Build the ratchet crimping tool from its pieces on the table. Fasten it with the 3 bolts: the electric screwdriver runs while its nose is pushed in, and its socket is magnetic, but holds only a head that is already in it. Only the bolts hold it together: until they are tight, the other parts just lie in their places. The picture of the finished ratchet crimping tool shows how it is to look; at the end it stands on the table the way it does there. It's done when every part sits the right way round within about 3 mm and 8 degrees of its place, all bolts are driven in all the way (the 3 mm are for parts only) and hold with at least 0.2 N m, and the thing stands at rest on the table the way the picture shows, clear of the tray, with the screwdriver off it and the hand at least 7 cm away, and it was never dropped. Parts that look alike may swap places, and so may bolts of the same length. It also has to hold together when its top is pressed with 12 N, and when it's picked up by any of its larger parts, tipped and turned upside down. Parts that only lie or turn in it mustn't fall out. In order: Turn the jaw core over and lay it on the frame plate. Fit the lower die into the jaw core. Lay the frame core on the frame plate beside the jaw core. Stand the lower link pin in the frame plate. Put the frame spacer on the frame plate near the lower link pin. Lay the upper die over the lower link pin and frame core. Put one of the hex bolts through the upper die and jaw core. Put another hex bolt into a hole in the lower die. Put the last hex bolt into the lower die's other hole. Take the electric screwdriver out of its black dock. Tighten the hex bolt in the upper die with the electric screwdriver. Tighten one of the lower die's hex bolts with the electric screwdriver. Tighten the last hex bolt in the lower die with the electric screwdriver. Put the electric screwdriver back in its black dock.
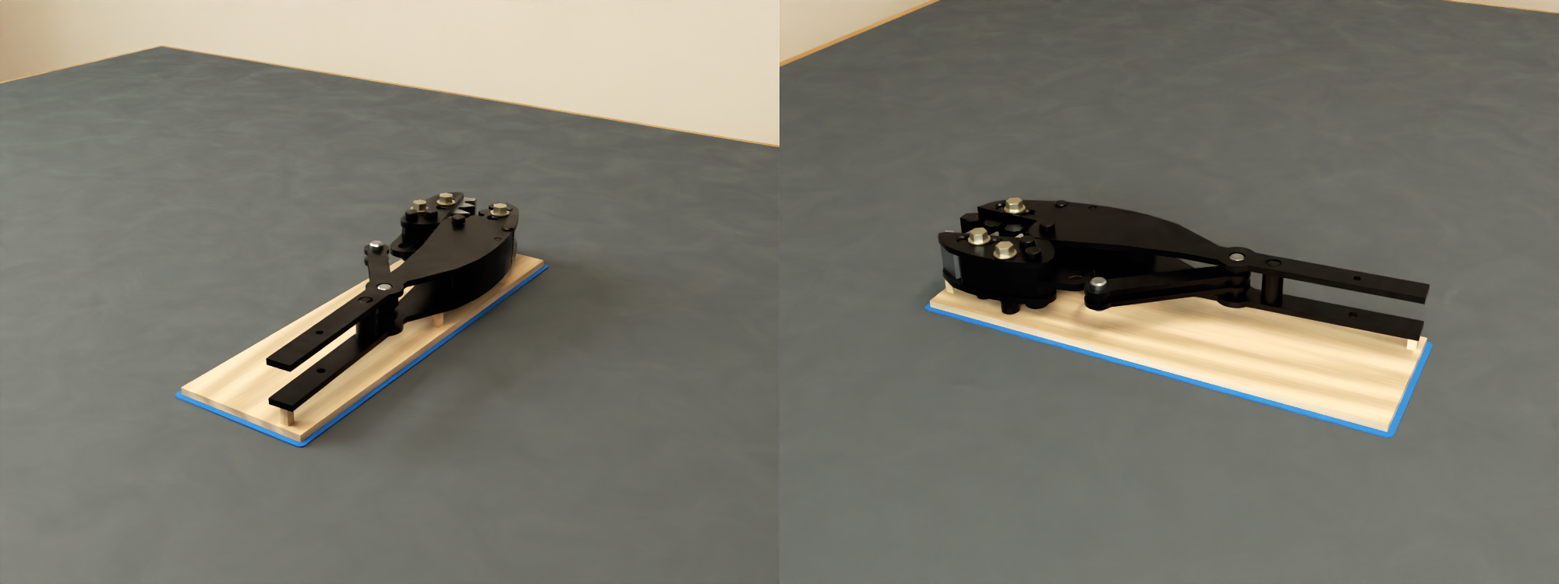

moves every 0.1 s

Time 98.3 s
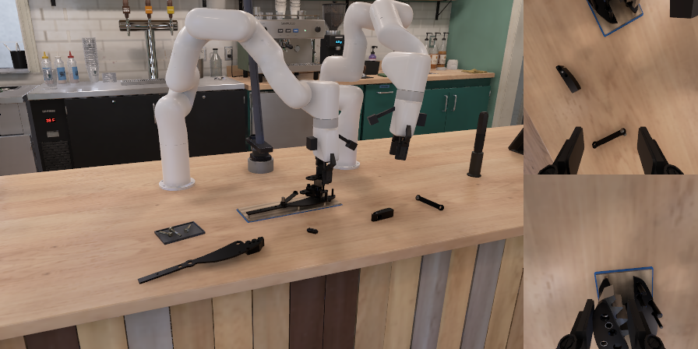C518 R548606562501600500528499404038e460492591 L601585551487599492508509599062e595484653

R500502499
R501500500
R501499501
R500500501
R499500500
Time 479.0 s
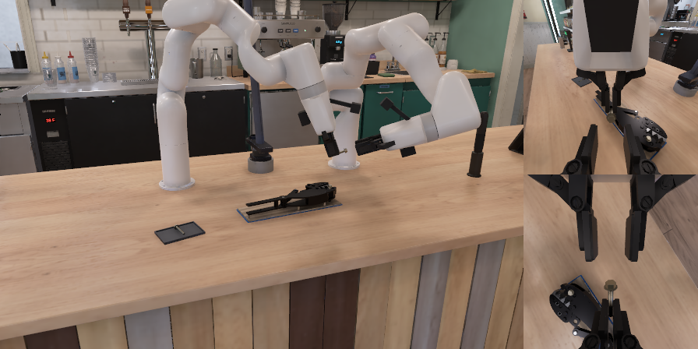C518 R548574526534594493478501402005e448487592 L565572522408534519521501598030e587504596

L482507504
L483507504
L485505504
L488504503
L493503501
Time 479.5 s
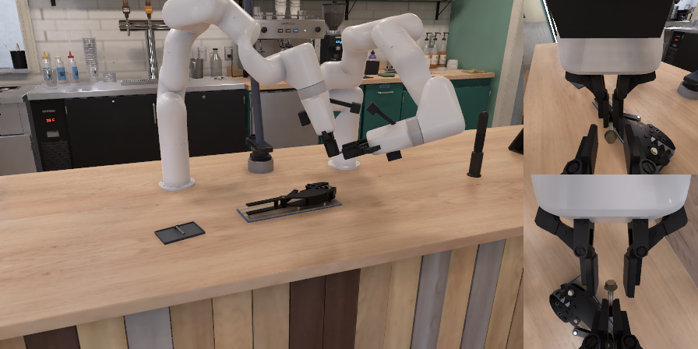C518 R548574526534594493478501402005e448487592 L557575524408534519521501598030e584502598

L495501501
L498500501
L500500500
hold
L500500500500499500470
hold
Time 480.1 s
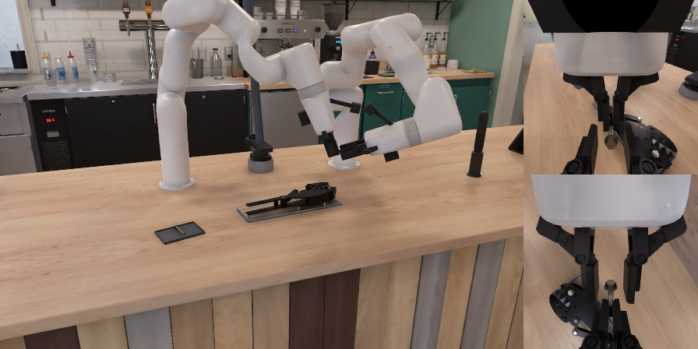C518 R548574526534594493478501402005e448487592 L556575524408534519520501598030e583501598

L500500500500500500500
hold
L500500500
hold
hold
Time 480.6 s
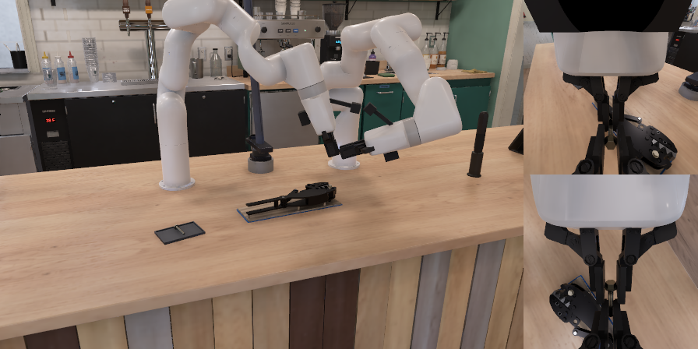C518 R548574526534594493478501402005e448487592 L556575524408534519520501598014e583501598

hold
hold
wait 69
R500500500500500500514
R500500500500500500513
hold
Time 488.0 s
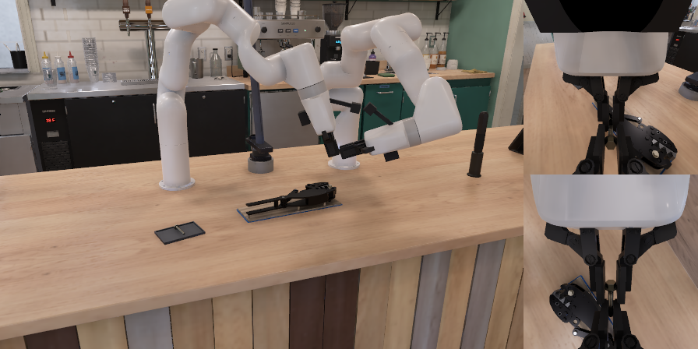C518 R548574526535594493478501402005e448487592 L556575524408534519520501598013e583501598

hold
hold
hold
R500498500
R499495501
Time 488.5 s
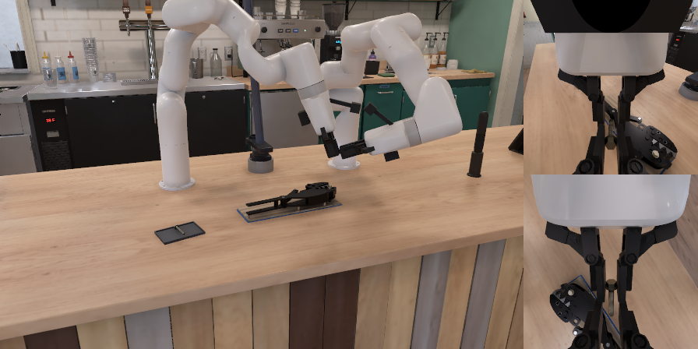C518 R548574526534594493478501402019e448487592 L556575524408534519520501598013e583501598

R498490501
R495485501
R492479501 L500500500500500499500
R488477499500501501500 L499500503499500497500
R482479497501503502500 L497500507499500494500
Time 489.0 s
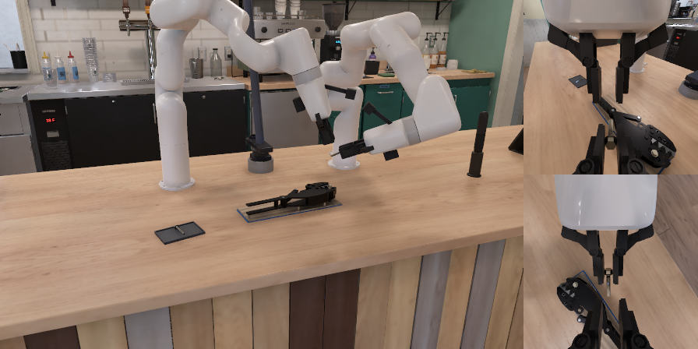C518 R543564526534594493477501403019e439485590 L555575525409537518520501598013e583501599

R471486495503505503500 L494501512499500489500
R459494491504508504500 L492501517498500485500
R452502488504510504500 L492503519496499483500
R448507487504511505500 L493506520496499482500
R448509487505511506500 L491508521497499481500
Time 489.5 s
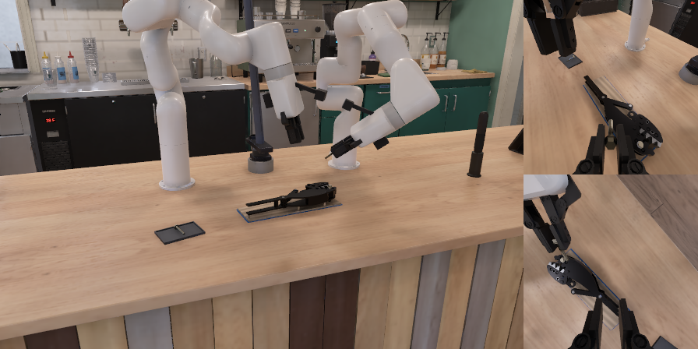C518 R522563521527596494463505407019e422484586 L552577533420559516519499598013e579490615

R451508488504511506500 L490508521497499481500
R451510489504511506500e475503499 L491509520497499481500
R452511489504511505500 L491510519497499482500
R450512487503511505500 L490512520496499481500
R453513488503510506500 L491513521496499481500
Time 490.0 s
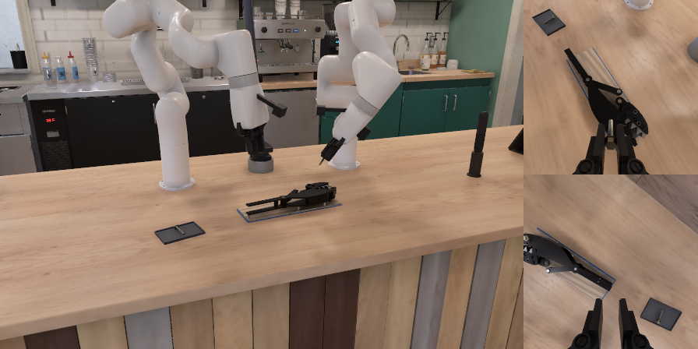C518 R492569513515599497442506419019e408485586 L546583546448585510516498599013e580484633

R452515488503511506500 L489513522496499482500
R453515489502511506500e489502505 L490513521496499482500
R454516489502511506500 L492515521496499482500
R457516488502510505500 L493516520496499483500
R459518488502510505500 L493518519497499484500
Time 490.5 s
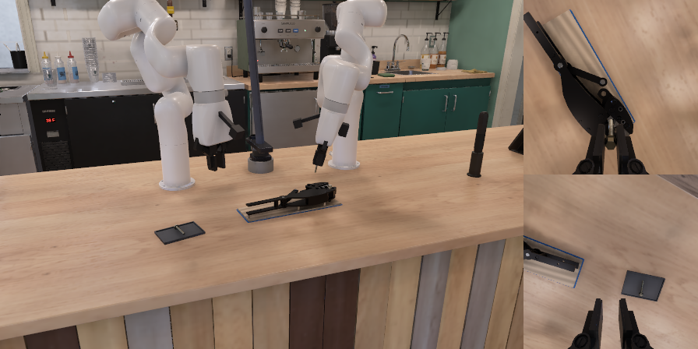C518 R467578506505600499426503433019e404486589 L542592557478598503514500599013e583483644

R463519490501509505500 L493519518497499486500
R474515493500506504500 L496519513498499490500
R484509496500504502500e500500499 L498516506499500494500
R493504498 L499512502
R498501499 L500508501
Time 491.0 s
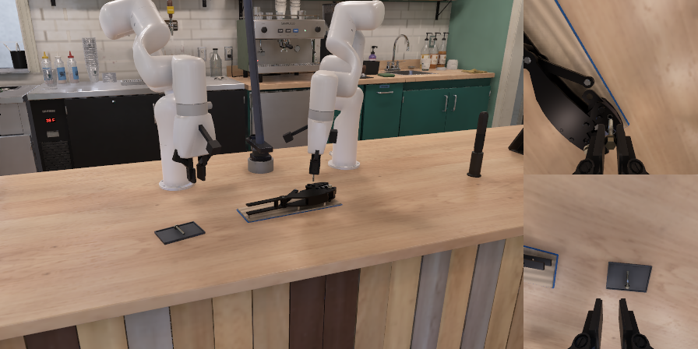C518 R457584504501600500420500439019e405486589 L540600561492600501513500599013e580483643

hold
R500500500
hold
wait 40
L500500499499500500500
L499501499
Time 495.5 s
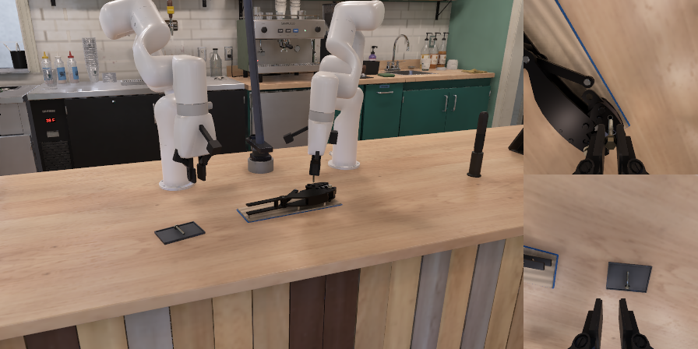C518 R457584504500600499421500439019e405486589 L540601561491600500513501599013e580483643

L499502500
L499503500
L500503500
L500503500
L501502500
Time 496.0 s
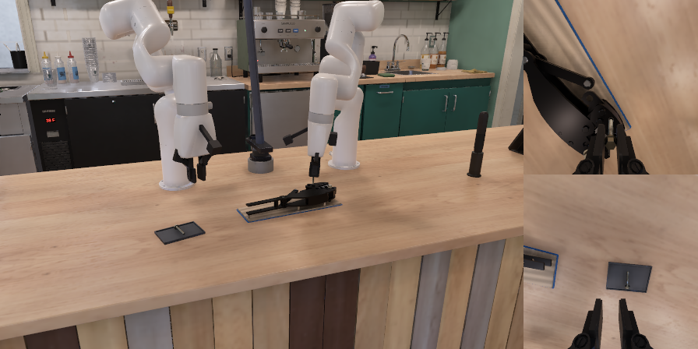C518 R457584504500600499421500439019e405486589 L540602561491600500513501599013e580483642

L501501501
L500500501
L499501500
L498501499
L499501499
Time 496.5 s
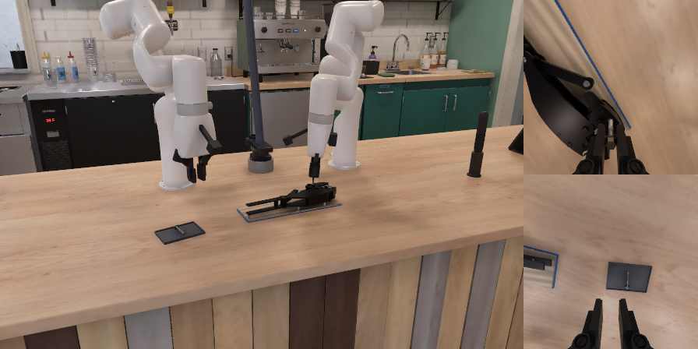C518 R457584504501600499421500439019e405486589 L540603561491600500513501599013e579483641

L501501499
hold
L502501500
L501501500
L500501500
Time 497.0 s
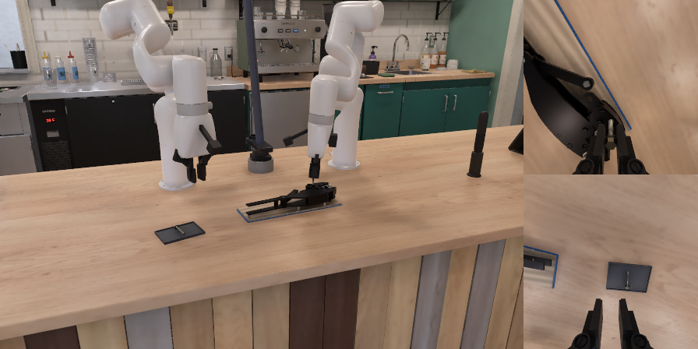C518 R457584504500600499421500439019e405486589 L540603561491600500513501599013e579483641

L500502500
L500503500
L500504500
L500504500
L500504500
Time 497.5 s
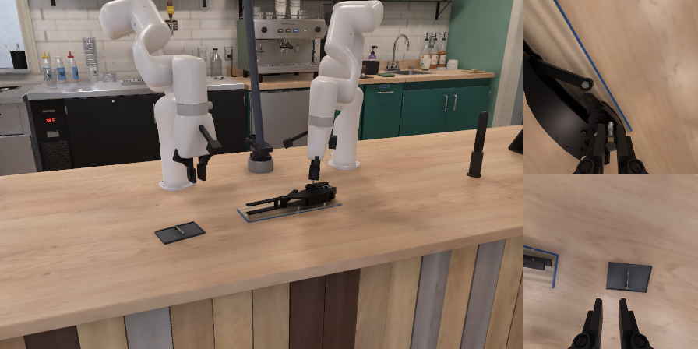C518 R457584504500600499421500439019e405486589 L540605561491600500513501599013e579483640

L499504499
L500505499
L500504499
L501504500
L500505500
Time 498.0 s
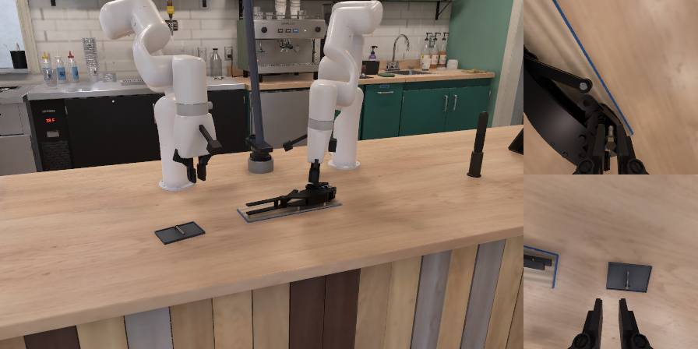C518 R457584504500600499421500439019e405486589 L540607561491600500513501599013e578483638

L500504500
hold
hold
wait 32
L500500500500500500514
L500500500500500500508
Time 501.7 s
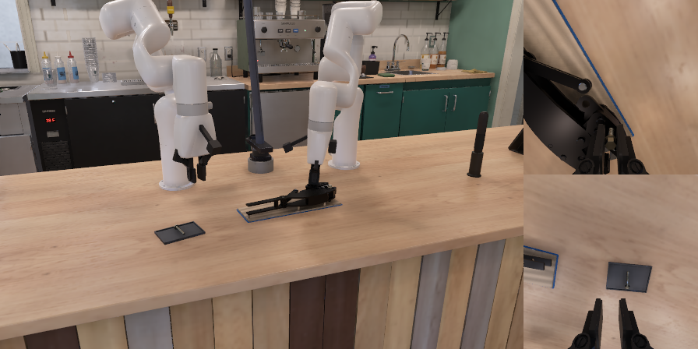C518 R457584504501600499421500439019e405486589 L540608561491600500513501599014e577484638

hold
hold
L500501499
hold
hold
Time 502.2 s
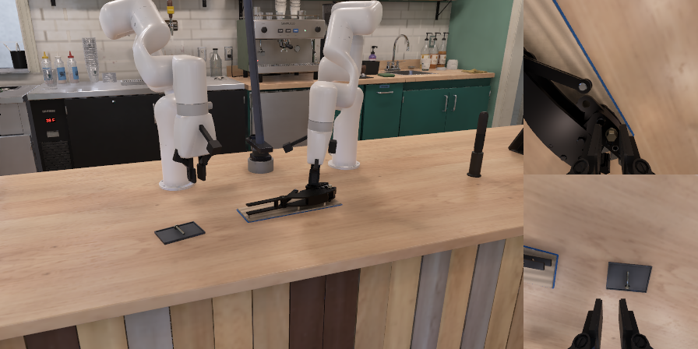C518 R457584504501600499421500439019e405486589 L540608561491600500513501599021e577484638

hold
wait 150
L500500500
R498504499 L500498500
R495510499500500500496 L501494500
R491521499501500501500 L502487499499498500500
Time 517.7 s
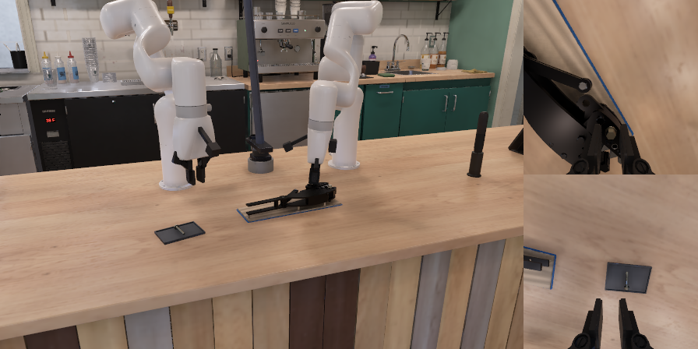C518 R456586503500600500421500439019e406485589 L540607561491600500513501599021e578483638

R488530497 L503481496498497500509
R485536498501500500507 L505475490495494499500
R483536498500500500500 L506471485493490499500
R485534498500499500500 L508468483491487499500
R488529496 L510466482490486499500e512501519
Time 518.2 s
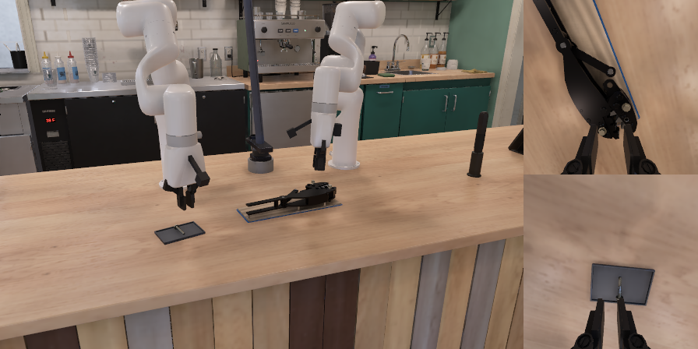C518 R449604502499600502421501439015e423484584 L543593555493599488498512599031e583483648

R491519495499500500500 L509466481490486499500
R494511496e533505497 L510467480490486500500
R497506497 L510467481489486500500
L512467480489485501500
L511468479489486502500
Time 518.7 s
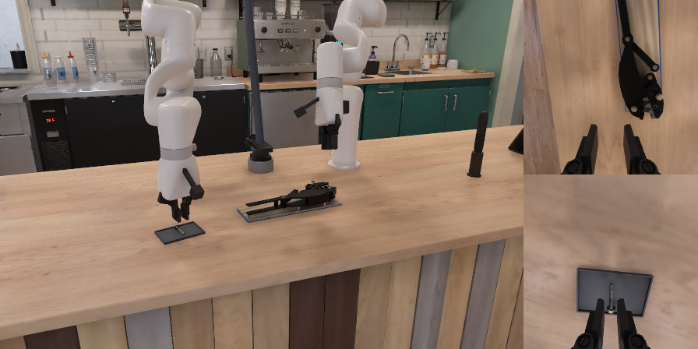C518 R446610500499600501421500439015e438485583 L549574545499595467471531591030e586484657

L513470479489487502500
L511473481489488502500
R501500500 L508477483490489502500
L505484488492491502500
L503490493495495502500
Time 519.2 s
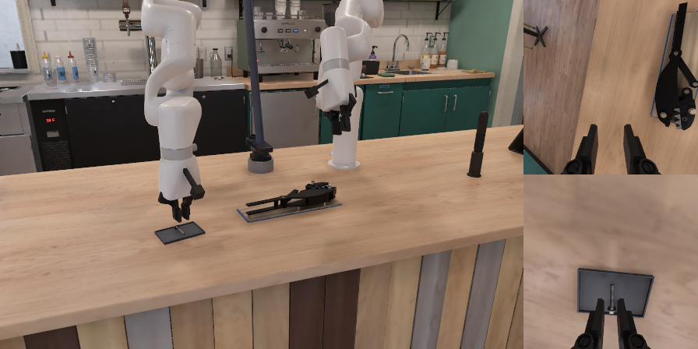C518 R446610501499600501421500439015e438485583 L555561535505587451451545575030e585484661

L502496498
hold
L500500500
hold
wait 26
R500502500
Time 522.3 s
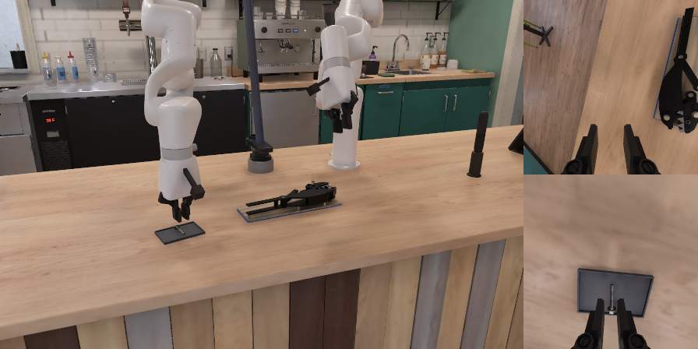C518 R446610500499600501421500439015e438485583 L555560534505586450450546574030e585484662

R500506499
R500511499
R500515499500501500500
R500517499
R500515499
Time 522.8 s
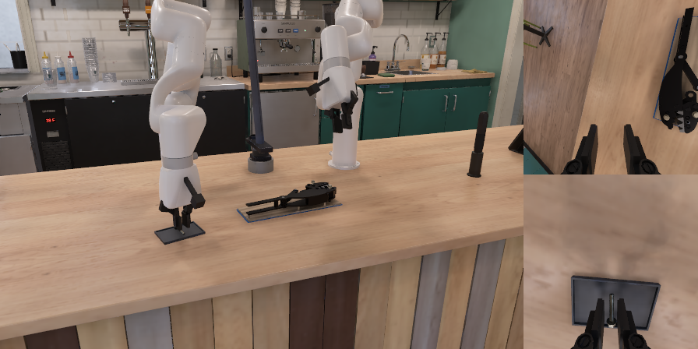C518 R446615500499600502420500439015e447488579 L555560534505586450450546574030e585484662

R499510499
R499505499
R500503500
hold
hold
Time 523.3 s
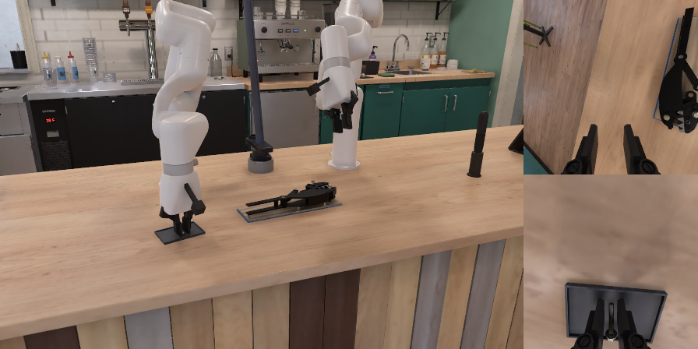C518 R446619500499600501420500439015e449490577 L555560534505586450450546574030e585484662

hold
R500499500500500500485
hold
R500500500
hold
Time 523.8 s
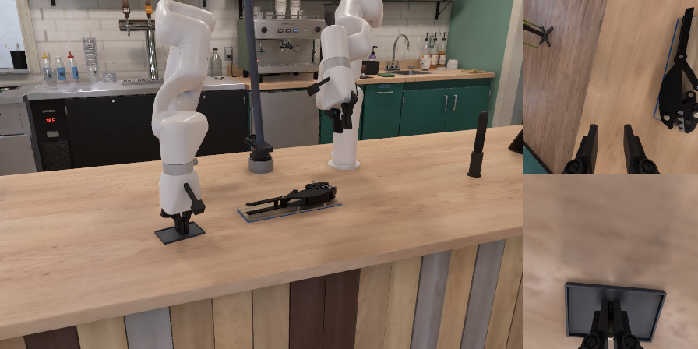C518 R446619500499600501420500439005e449490577 L555560534505586450450546574030e585484662

hold
hold
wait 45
R500500500
R500497500
R499493500 L500499500
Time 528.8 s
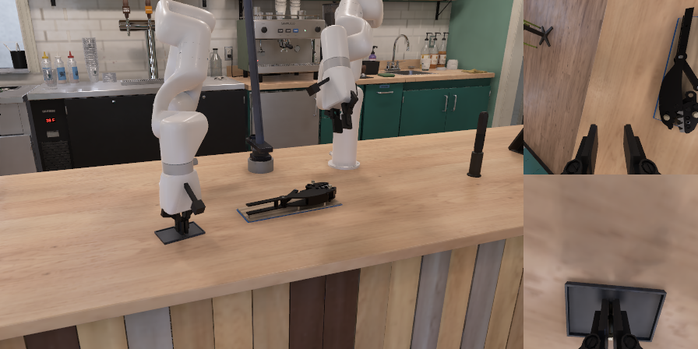C518 R446619500499600501420500439005e449490577 L555560534505586450450546574030e585484662

R499487500
R500483501 L500499500499500500500
R504481501501501499500
R510481501502503497500
R519481502503507495500
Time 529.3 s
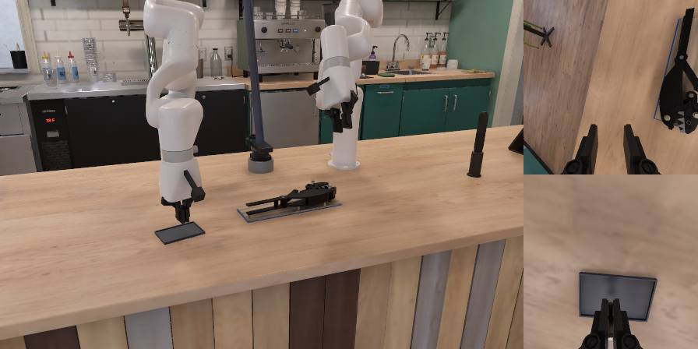C518 R447611500501600502420502441005e439486582 L555560534505586449450546573030e585484662

R528481505505510492500
R534481508506512490500
R536482509507512489500
R538483509508513489500
R538484507508513489500
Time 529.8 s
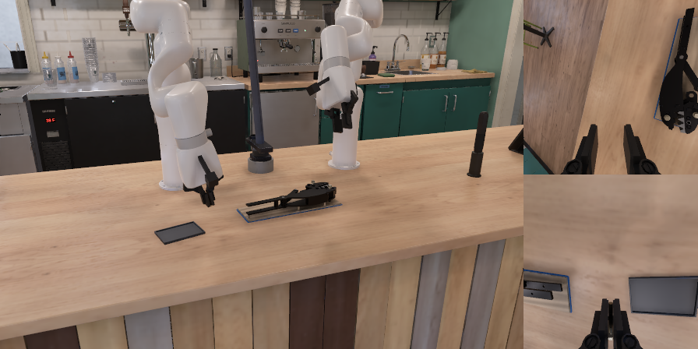C518 R466600504520597511410523462005e430484584 L555560534505586449450546573030e585484662

R537485506508512490500
R538485506509512490500
R539487507510512490500
R538488507510512490500e520503500
R539488507511512490500
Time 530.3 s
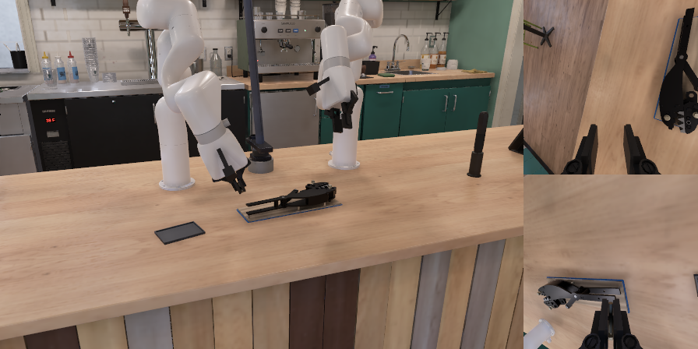C518 R487593508541589521411544489005e436485584 L555560534505586449450546573030e585484662

R536488506511511491500
R537488507512511491500
R538489507512511491500
R536490505513511491500
R537491505513510491500
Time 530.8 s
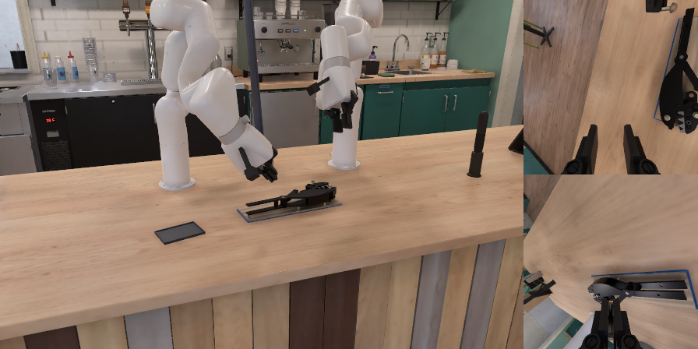C518 R505587512558577528418556515005e445487583 L555560534505586449450546573030e585484662

R537491506514510491500
R537491506514509492500
R534492506514508492500
R535492507515508492500e517508496
R535493507515508493500
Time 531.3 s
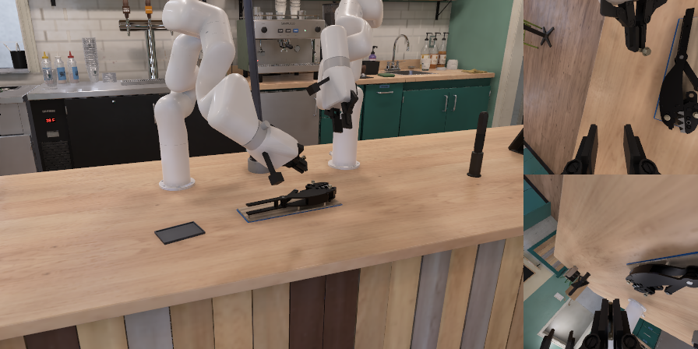C518 R527582516574557536433558547005e454491581 L555560534505586449450546573030e585484662

R536494508515507493500
R535496506515507493500
R534496505515506493500
R532496506514505493500
R525497505511504495500e513509497
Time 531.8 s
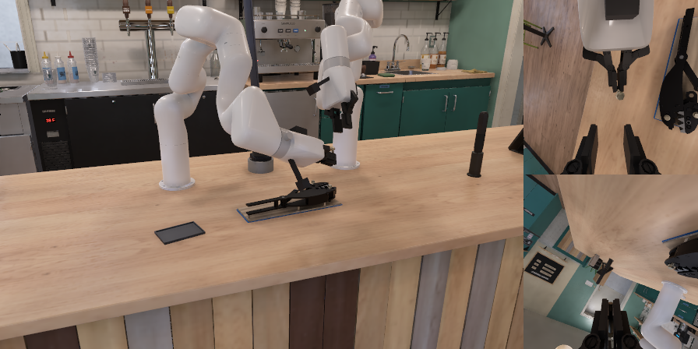C518 R545579520583538540445550567005e463496577 L555560534505586449450546573030e585484662

R517497503508503496500
R510498502505502498500
hold
R500500500
hold
hold
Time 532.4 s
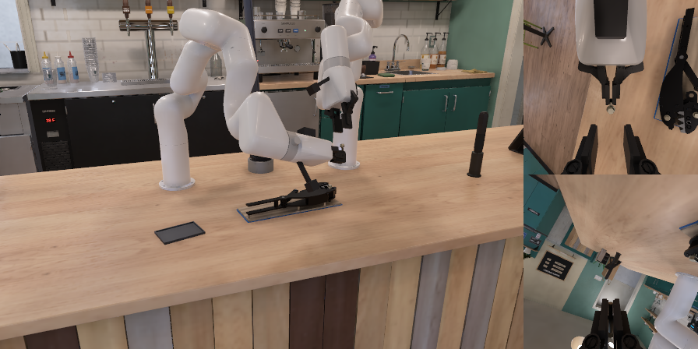C518 R551578521586530540450544574005e465498577 L555560534505586449450546573030e585484662

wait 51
L500501499
L500504497
L500509494
L500514491
L500517490501500500500
